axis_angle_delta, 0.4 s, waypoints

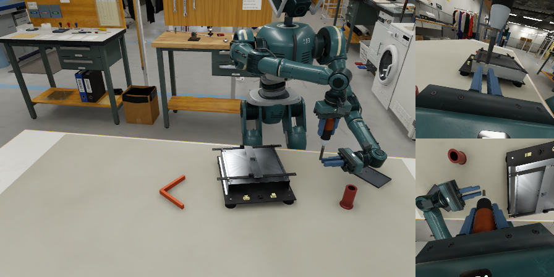R 548 0 255, -7 0 -100, 0 -100 0, 34. L 553 25 116, 0 -100 0, -100 0 -1, 12. Base. Camera 1438 -528 822, -84 9 -53, 11 99 -2

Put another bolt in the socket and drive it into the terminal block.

right position: 0.0 0.0 0.1; gripper: 0.0
left position: 0.0 0.0 0.0
base: 0.0 0.0 0.0
